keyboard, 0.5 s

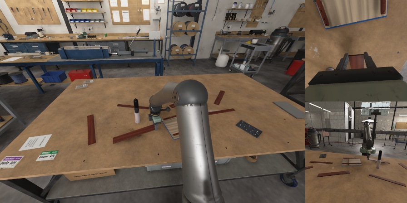R 18 633 557, 0 100 0, 27 0 -96, 48. Base. Camera 1456, 0 60 80, 100 0 0

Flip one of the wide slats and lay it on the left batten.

> d80 r82 w22 x2
